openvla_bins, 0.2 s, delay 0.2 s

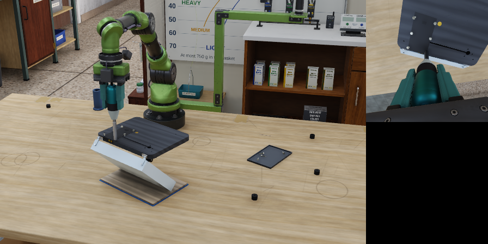R -207 -53 1508, 0 94 34, 97 9 -23, 36. Camera 840, -1 -92 -40

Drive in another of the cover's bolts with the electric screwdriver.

128 128 128 128 128 128 71
